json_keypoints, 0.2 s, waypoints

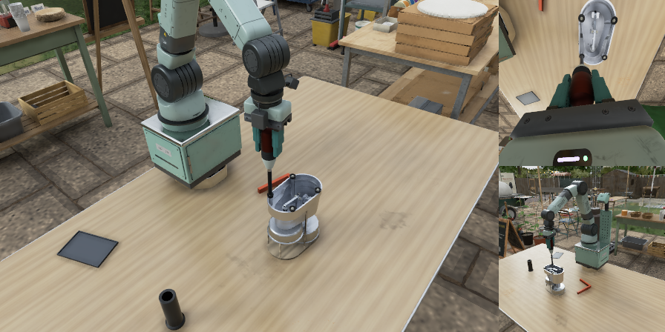R 405 -98 340, 0 0 -100, 98 17 0, 37. Camera 862 -647 848, -54 57 -62, 75 66 -5
{"arm": {"points": [404.3, -97.9, 460.4, 376.7, -102.5, 340.3, 432.8, -92.7, 340.5]}}

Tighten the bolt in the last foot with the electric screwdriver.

{"arm": {"points": [404.3, -97.8, 458.5, 381.1, -101.6, 338.5, 427.5, -93.4, 338.6]}}
